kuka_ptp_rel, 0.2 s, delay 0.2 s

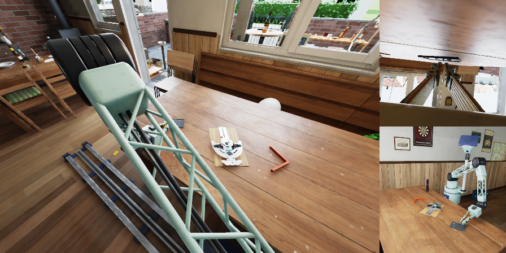R joints -75 59 107 -105 69 -13, 541 742 799, 96 8 -28, -7 100 3, 10. Torso joints 12. Base. Head 32 45. Camera 49 253 1444, 60 38 -71, 54 -84 0

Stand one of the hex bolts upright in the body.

PTP_REL {A1 0.04, A2 0.05, A3 0.11, A4 -0.31, A5 -0.05, A6 0.13}
GRIP(10.2)
